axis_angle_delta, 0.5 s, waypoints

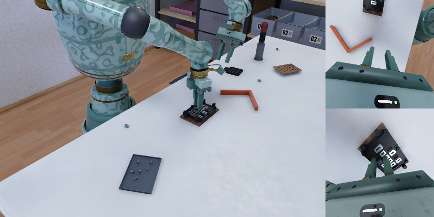R 452 77 795, 6 -3 -100, 90 -44 7, 20. L 413 300 900, 0 -43 -90, -100 1 0, 32. Base. Camera 1016 -773 1446, -55 62 -55, 75 66 0

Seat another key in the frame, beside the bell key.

right position: 0.0 0.1 0.5; rotation: 0.00 0.01 1.00 0.5; gripper: 2.4
left position: 0.0 0.0 0.0
base: 0.0 0.0 0.0
